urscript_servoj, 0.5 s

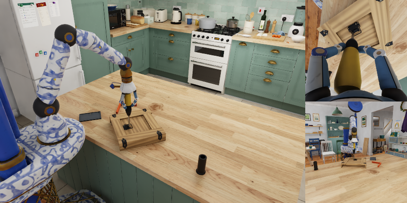R joints 15 20 -5 110 2 48 -20, 464 -150 205, 3 -3 -100, 100 -2 3, 27, tips 0 -36 146, 13 5 145, -13 6 146. Torso joints 533. Base. Camera -382 -933 868, 70 51 -49, 59 -81 0
servoj([0.2692, 0.3539, -0.0953, 1.9162, 0.0293, 0.8361, -0.3534])
rq_move(206)
set_thumb([0.000, -0.036, 0.146])
set_index([0.013, 0.005, 0.145])
set_middle([-0.013, 0.006, 0.146])
set_torso([0.533])
set_base([0.000, 0.000, 0.0000])

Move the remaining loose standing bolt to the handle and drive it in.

servoj([0.2698, 0.3613, -0.0954, 1.9182, 0.0294, 0.8281, -0.3538])
rq_move(233)
set_thumb([0.000, 0.001, 0.128])
set_index([-0.007, -0.018, 0.126])
set_middle([0.012, -0.020, 0.121])
